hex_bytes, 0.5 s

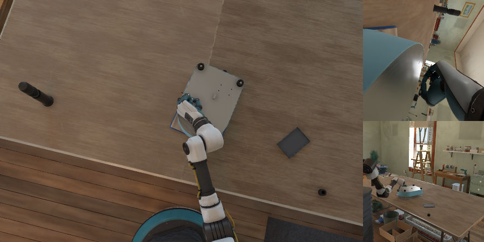R 39 1154 323, 20 46 86, -97 0 23, 0, tips 18 41 106, 19 54 107, 7 45 63, -10 43 56, -22 41 51. Base. Camera 1259, 0 98 19, 100 0 0

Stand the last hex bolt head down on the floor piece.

81680780E800800800FFF7E773687C7D78C6886800800800800800800800800800800800800
